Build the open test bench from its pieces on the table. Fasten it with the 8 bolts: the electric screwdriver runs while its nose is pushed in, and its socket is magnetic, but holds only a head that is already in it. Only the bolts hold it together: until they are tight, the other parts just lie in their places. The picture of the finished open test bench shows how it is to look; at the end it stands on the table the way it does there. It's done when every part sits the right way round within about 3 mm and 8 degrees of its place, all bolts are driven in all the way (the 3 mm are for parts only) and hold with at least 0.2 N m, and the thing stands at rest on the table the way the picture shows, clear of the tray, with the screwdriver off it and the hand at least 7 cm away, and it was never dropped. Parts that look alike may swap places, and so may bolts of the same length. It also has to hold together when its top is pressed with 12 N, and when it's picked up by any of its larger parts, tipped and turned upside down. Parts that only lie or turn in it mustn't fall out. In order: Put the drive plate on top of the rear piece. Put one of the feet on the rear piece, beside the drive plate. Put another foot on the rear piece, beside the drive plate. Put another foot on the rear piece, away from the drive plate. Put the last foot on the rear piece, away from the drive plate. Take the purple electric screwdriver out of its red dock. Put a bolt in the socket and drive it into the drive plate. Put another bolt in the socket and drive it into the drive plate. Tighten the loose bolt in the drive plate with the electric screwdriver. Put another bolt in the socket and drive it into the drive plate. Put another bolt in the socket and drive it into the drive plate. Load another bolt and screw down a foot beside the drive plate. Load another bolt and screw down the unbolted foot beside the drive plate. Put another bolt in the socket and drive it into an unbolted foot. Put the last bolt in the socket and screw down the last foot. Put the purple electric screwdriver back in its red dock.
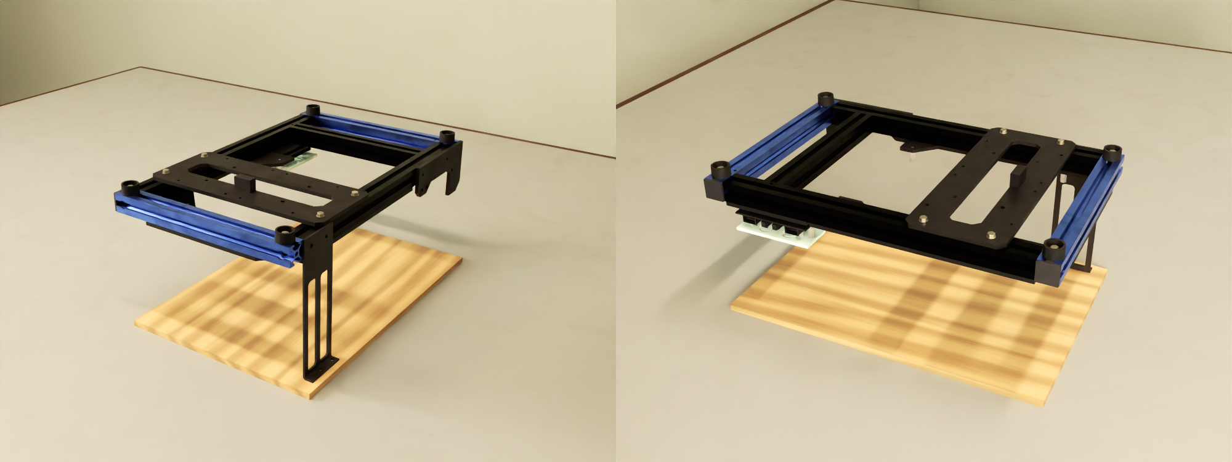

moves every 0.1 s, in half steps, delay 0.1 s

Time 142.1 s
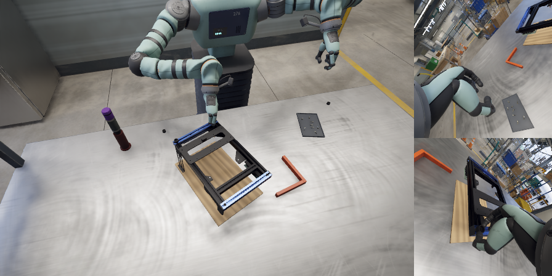C551 R501650394500600501492501400006t515525591i515550591m506536558e432612437 L602610420499600498480502598016t514481591i514441592m506463562e648577497

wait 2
Ri500499499
Rt500501500i500499500
Rt500499500i500501500
Rt500498500i500501500
Rt500497500i500502500
Ri500502500
Rt499497500i499503500
Ri499505500m500500501
Rt500499500
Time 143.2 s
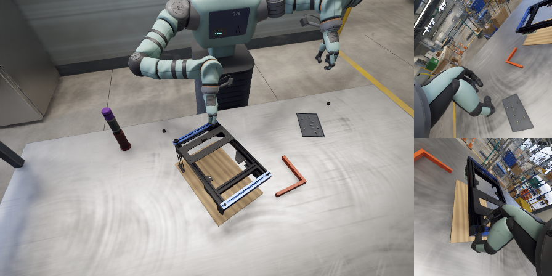C551 R501650394500600501492501400011t515521591i515552591m506536558e431612437 L602610420499600498480502598016t514481591i514441592m506463562e648577497

hold
Rt500501500m500500501
R498492502i500501500m500500502
R498486502
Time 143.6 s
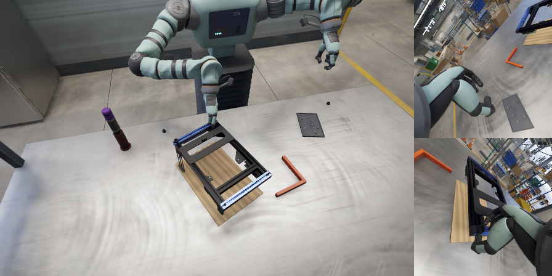C551 R501650394500600501492501400013t514521591i514557591m506536560e431612437 L602610420499600498480502598016t514481591i514441592m506463562e648577497

R498482500m500500502
R494480501t500499500i500502500
R484478503
R476480503t500498500i500502500
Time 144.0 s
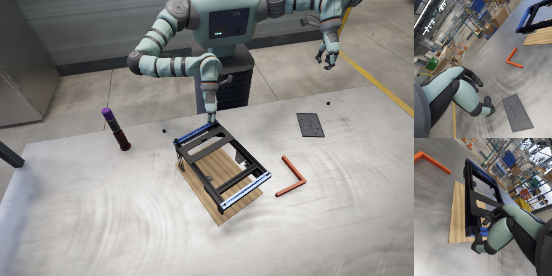C551 R501647394500600501492501400014t514521591i514558591m506536562e431610437 L602610420499600498480502598016t514481591i514441592m506463562e648577497

R474484502
R480488502
hold
hold
